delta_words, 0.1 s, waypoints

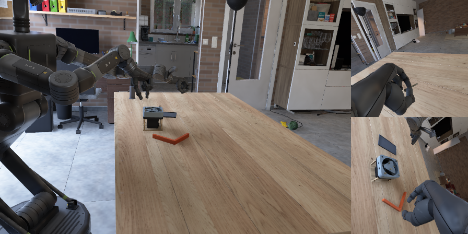R -129 321 1285, 24 95 -20, 63 0 78, 11, tips 15 29 125, 15 66 125, 6 43 74, -10 40 66, -22 39 60. L 90 391 1701, 53 84 -6, -53 28 -80, 0, tips 18 -40 106, 19 -54 107, 6 -45 63, -10 -43 56, -22 -42 51. Base. Camera 536, 2 31 95, 100 -5 0

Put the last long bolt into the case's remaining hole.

R right 0 tipaway 0 open 1t500500500i500500500m500500500r500500500l501500500 L right 12 up 30 near 17 tipaway 9 cw 14 tipright 6 open 1t501496498i501504498m500500500r500500501l500500501 B500500500
